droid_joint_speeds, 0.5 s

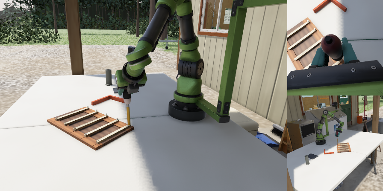R joints -39 20 3 115 -69 98 -68, 293 78 153, 6 -76 -65, -99 -12 5, 34. Camera 393 787 382, -22 -92 -33, -97 22 2

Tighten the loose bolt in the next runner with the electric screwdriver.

[0.33, 0.07, -0.05, -0.22, 0.29, -0.11, -0.68, 0.73]
